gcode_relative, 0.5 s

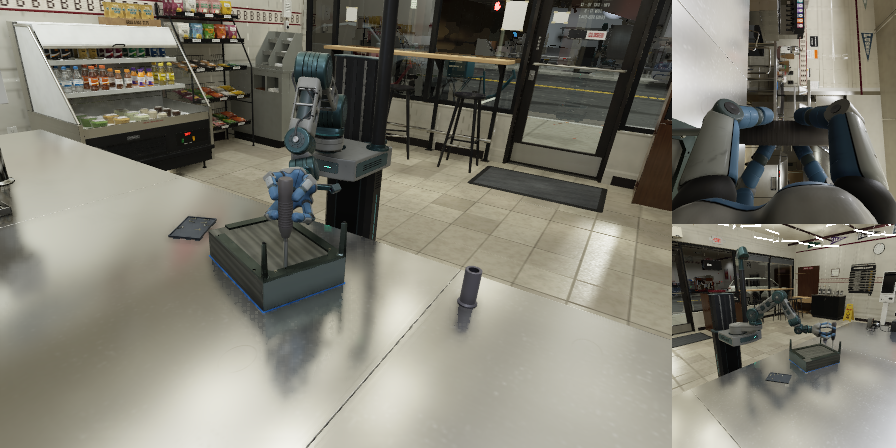R 754 394 998, 87 50 0, 35 -61 71, 43, tips 0 -32 156, 31 0 156, 0 30 156, -30 0 155. Base. Camera 1423 970 1358, -76 -50 -41, -57 82 5

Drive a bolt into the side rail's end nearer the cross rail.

G91 G1 X0.0 Y0.0 Z-1.8 A0.0 B0.0 C0.0 S28.7
